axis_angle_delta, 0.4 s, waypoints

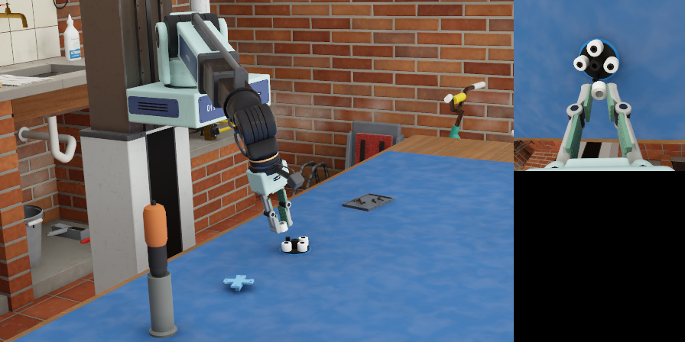R 531 -352 820, 7 24 -97, -29 -93 -25, 19. Base. Camera 1461 -1806 1379, -54 80 -25, 83 55 -4

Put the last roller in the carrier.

position: 0.4 0.7 -1.2; rotation: 0.63 -0.45 -0.64 0.7; gripper: 0.9
